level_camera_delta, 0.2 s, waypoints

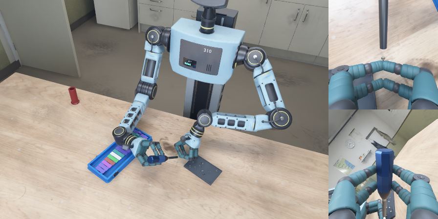R -3 850 652, 76 -13 -64, -30 79 -53, 22, tips 19 -17 129, 19 21 131, -19 21 131, -19 -17 129. L 108 963 739, -40 85 -34, -64 0 77, 0, tips 19 4 108, 19 -5 108, -19 -5 109, -19 5 109. Base. Camera 987, 2 67 74, 100 -3 0

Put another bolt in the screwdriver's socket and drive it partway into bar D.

R500499500500500500485t500522490i500461477m500461477r500535479 L496495496498504501500t500496497i500508494m500509494r500491494 B500500500
